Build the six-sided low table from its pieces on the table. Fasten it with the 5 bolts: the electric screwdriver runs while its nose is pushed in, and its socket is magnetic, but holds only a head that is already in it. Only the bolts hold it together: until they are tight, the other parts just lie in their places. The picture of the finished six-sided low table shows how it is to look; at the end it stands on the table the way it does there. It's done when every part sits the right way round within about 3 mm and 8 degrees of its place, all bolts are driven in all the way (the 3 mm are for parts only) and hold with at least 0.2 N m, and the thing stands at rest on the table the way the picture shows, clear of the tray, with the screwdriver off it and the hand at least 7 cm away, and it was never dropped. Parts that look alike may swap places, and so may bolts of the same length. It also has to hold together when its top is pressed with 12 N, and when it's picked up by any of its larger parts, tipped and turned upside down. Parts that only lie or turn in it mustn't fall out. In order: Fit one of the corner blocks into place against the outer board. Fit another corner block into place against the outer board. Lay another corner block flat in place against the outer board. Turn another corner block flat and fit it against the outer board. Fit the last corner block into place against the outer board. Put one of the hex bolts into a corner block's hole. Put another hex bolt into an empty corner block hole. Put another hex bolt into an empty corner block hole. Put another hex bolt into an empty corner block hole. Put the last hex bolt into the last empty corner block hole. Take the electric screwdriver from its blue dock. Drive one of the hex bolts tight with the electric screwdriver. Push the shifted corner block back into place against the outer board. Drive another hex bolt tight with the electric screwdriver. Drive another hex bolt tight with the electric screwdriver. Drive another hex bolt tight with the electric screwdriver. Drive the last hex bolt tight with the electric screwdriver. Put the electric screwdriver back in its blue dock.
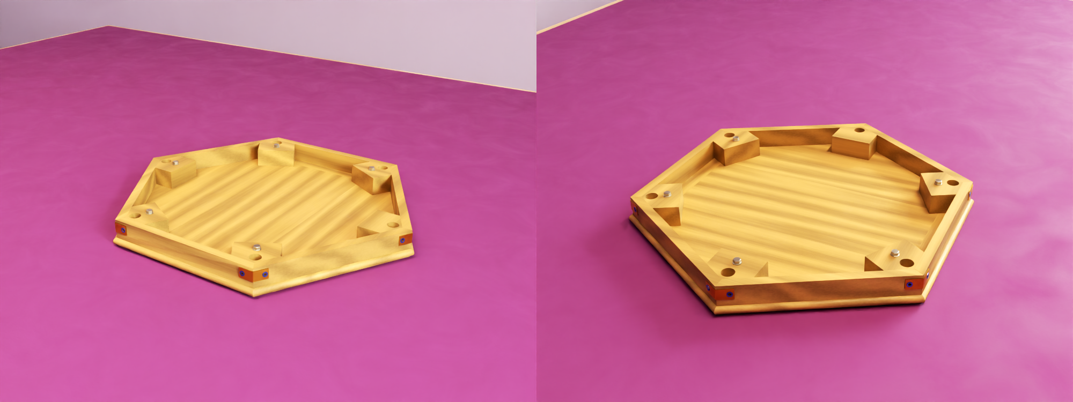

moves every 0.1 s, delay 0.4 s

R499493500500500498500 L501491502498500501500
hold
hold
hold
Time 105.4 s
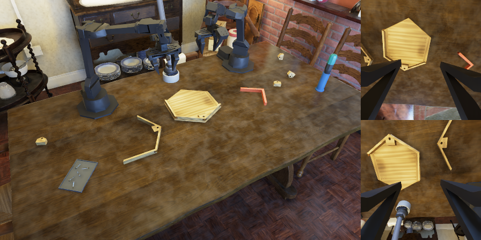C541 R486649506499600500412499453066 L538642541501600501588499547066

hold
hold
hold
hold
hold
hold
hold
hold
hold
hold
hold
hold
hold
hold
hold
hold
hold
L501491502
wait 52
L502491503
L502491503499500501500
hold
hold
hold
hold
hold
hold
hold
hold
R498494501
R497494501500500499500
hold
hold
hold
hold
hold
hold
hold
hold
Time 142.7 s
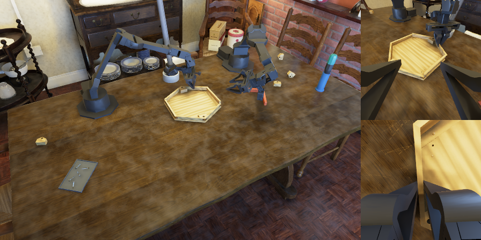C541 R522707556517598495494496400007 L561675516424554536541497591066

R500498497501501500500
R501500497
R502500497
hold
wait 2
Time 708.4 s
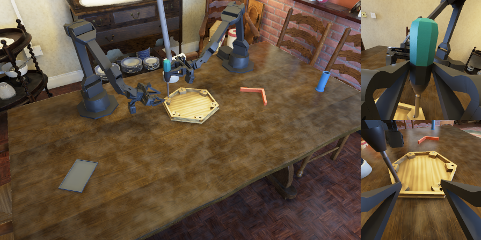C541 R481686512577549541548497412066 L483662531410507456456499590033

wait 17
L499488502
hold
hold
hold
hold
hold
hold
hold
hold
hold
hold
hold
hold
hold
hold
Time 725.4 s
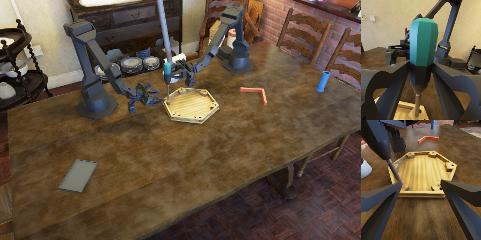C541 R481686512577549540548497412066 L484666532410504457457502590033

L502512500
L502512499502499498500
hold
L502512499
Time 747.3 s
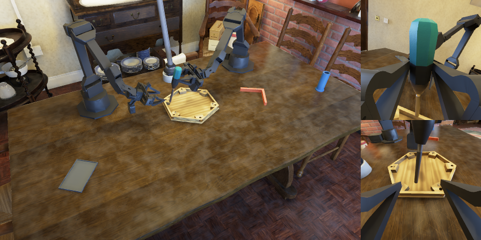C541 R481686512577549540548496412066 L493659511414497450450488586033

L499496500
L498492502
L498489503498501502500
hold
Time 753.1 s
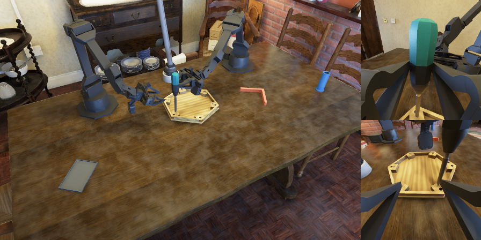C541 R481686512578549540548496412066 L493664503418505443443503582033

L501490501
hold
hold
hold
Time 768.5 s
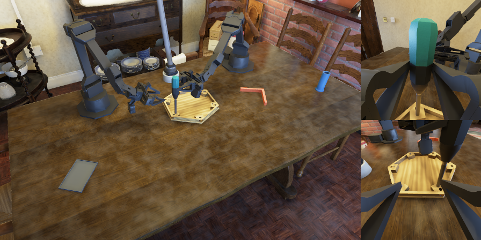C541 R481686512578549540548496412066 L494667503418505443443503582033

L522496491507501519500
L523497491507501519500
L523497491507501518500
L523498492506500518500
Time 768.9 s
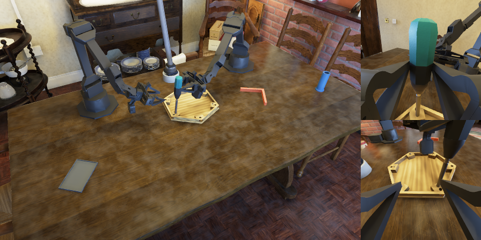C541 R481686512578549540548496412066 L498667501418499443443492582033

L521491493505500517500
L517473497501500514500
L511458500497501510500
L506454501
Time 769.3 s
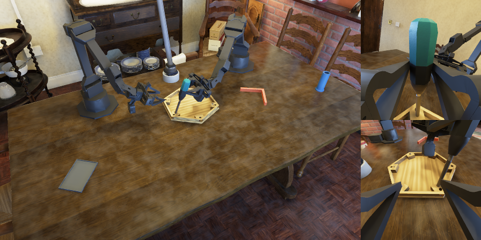C541 R481686512578549540548496412066 L504668499418489444447476581033

L503453502494500505500
hold
L503452502
hold
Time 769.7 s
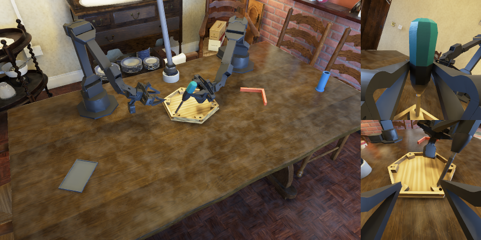C541 R481686512578549540548496412066 L509668497420483443450466580033

hold
hold
hold
hold
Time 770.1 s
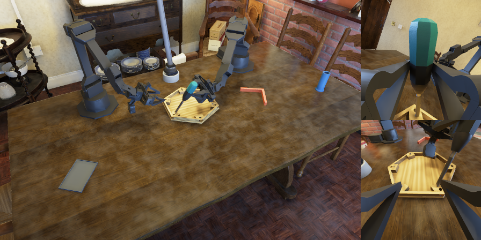C541 R481686512578549540548496412066 L509668497420483443451465580033

hold
hold
hold
hold
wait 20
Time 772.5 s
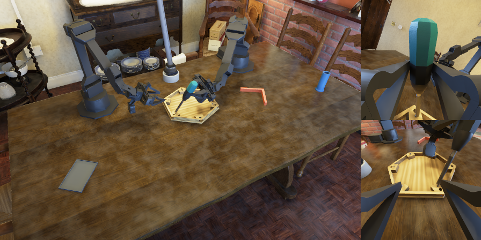C541 R481686512578549540548496412066 L509668497420483443451465580033

hold
hold
hold
hold
hold
hold
hold
hold
hold
hold
hold
hold
hold
hold
hold
hold
hold
L502456502
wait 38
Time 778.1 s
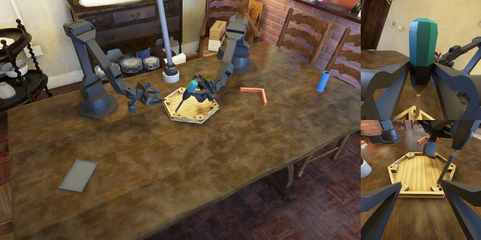C541 R481686512578549540548496412066 L509667497420483443450465580033

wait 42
L502456502
L501447503493500504500
L502440506492500503500
L507435517491499500500
L514433529489498496500
L520438542489497493500
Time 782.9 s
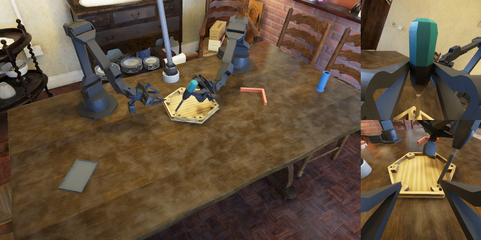C541 R481686512578549540548496412066 L509667497420483443450465579033

L523444549489497491500
L525449555489498491500
L525455558489498491500
L527460559489498491500
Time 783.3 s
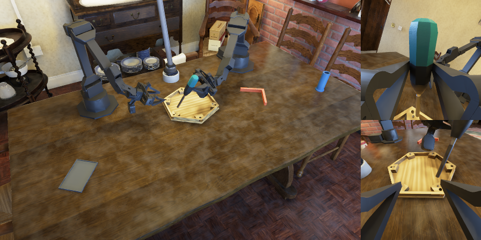C541 R481686512578549540548496412066 L511660502420486442447471580033

L527466559490498491500
L528472560491499491500
L527478560491499491500
L526483560491500491500
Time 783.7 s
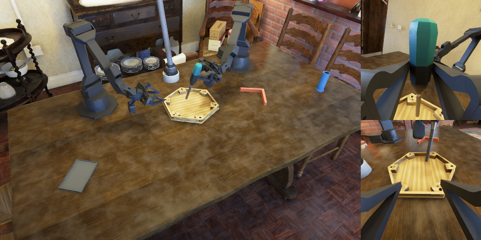C541 R481686512578549540548496412066 L518655518420494441443483580033

L524486557491499492500
L520488548492500494500
L515492537493500497500
L509500523496500499500
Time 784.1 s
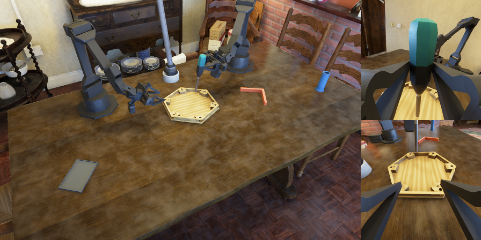C541 R481686512578549540548496412066 L526655535420501440441494580033

L505507513497500500500
L503504507
L501501503498501502500
L501500501
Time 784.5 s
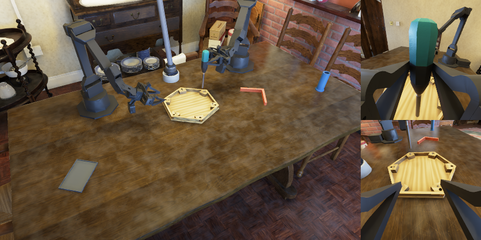C541 R481686512578549540548496412066 L531658546420506440440501580033

hold
hold
hold
hold
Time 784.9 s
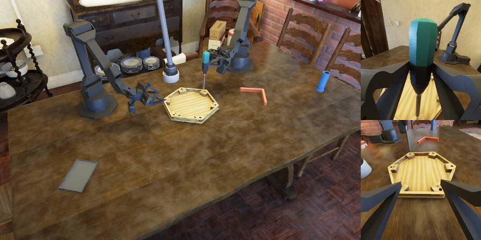C541 R481686512578549540548496412066 L532661548420505441441502580033

hold
hold
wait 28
L500496499
L500498499
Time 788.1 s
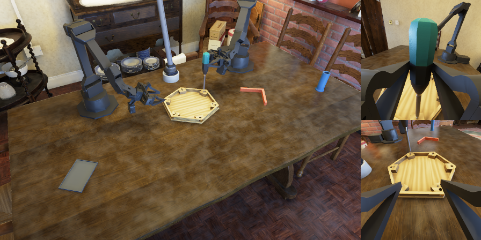C541 R481686512578549540548496412066 L532661548420506441441502581033

L500500499
L500502499499500501500
L500502500
L501502500
L501500500
L501499500
L501498500
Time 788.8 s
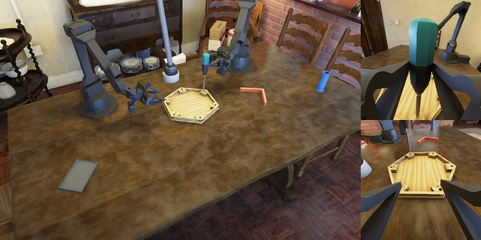C541 R481686512578549540548496412066 L532663548419506441441502581033

hold
hold
hold
hold
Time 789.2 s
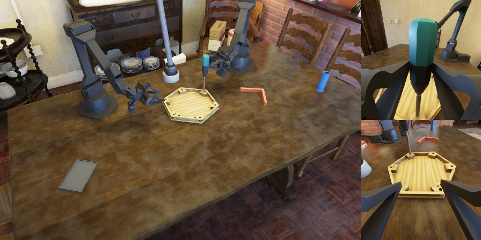C541 R481686512578549540548496412066 L532665548419506441441502581033

hold
hold
hold
hold
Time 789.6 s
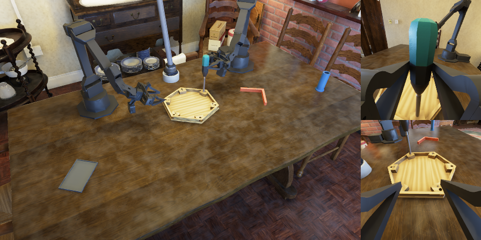C541 R481686512578549540548496412066 L532665548419506441441502581033

hold
hold
hold
hold
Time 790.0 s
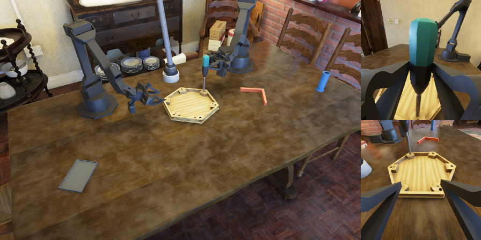C541 R481686512578549540548496412066 L532665548419506441441502581033

hold
hold
hold
hold
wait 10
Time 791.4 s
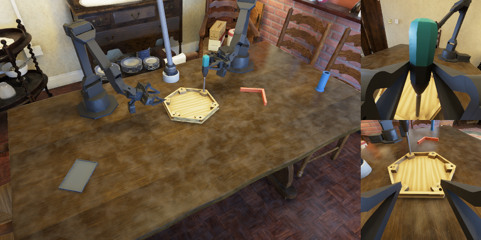C541 R481686512578549540548496412066 L532665548419506441441502581033

hold
hold
hold
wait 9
L500498500500500501500
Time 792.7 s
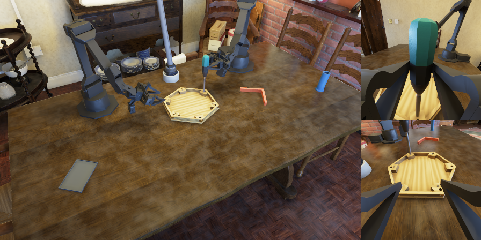C541 R481686512578549540548496412066 L532665548419506441441502581033

L500501501
L500504501500500500500
L500507501501500499500
L500510502
L500511502502500498500
L500511502
L501511502
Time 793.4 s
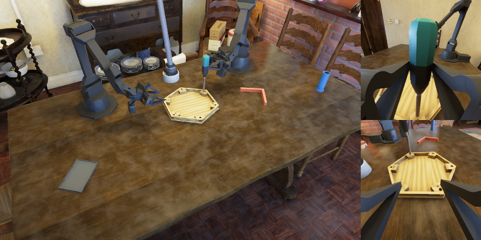C541 R481686512578549540548496412066 L532665548420505441441502581033

hold
hold
hold
L501510501
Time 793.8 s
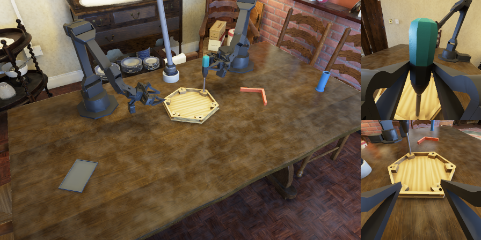C541 R481686512578549540548496412066 L532666548420506441441502581033

hold
L501511501
hold
hold
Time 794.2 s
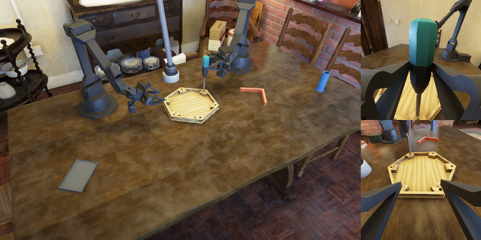C541 R481686512578549540548496412066 L532666548420506441441502581033

hold
hold
L501510502
hold
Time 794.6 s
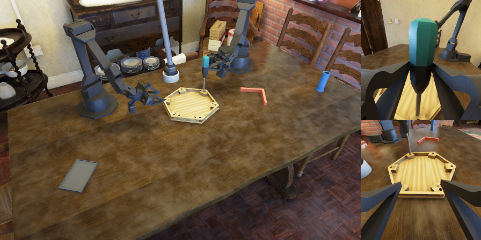C541 R481686512578549540548496412066 L532666548419506441441502581033

hold
hold
hold
L501511502
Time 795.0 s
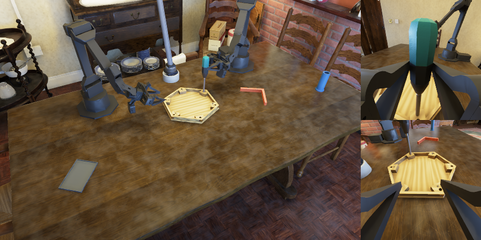C541 R481686512578549540548496412066 L532666548420506441441502581033

hold
hold
hold
L501511501
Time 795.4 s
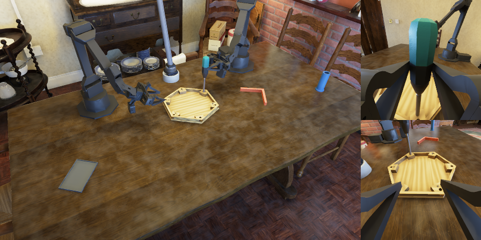C541 R481686512578549540548496412066 L532666548420506441441502581033

hold
hold
hold
hold
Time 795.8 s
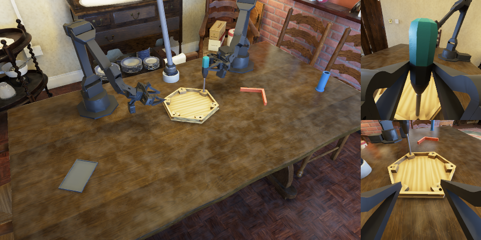C541 R481686512578549540548496412066 L532667548420506441441502581033

hold
hold
hold
hold
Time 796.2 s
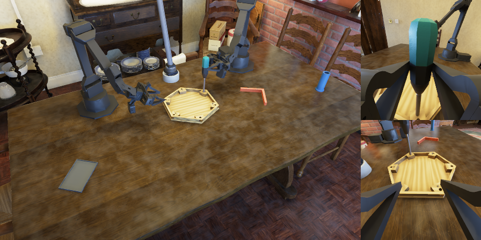C541 R481686512578549540548496412066 L532667548420506441441502581033

hold
hold
hold
hold
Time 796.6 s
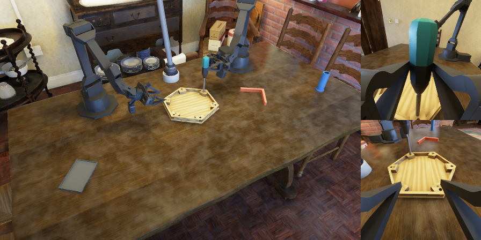C541 R481686512578549540548496412066 L532667548420506441441502581033

hold
hold
hold
hold
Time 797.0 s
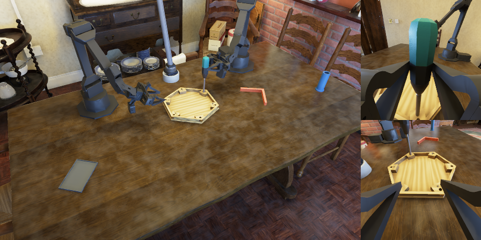C541 R481686512578549540548496412066 L532667548420506441441502581033

hold
hold
hold
hold
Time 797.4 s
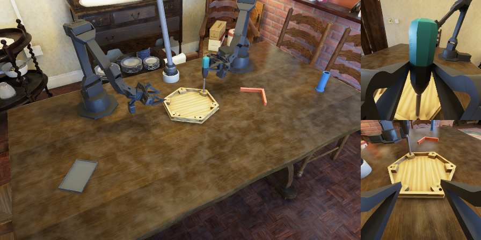C541 R481686512578549540548496412066 L532667548420506441441502581033

hold
hold
hold
hold
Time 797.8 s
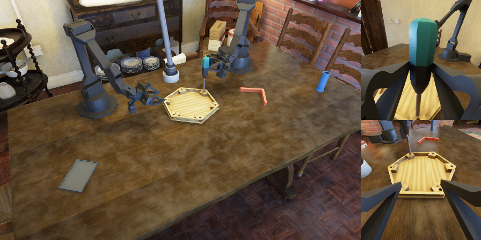C541 R481686512578549540548496412066 L532667548420506441441502581033

hold
hold
hold
hold
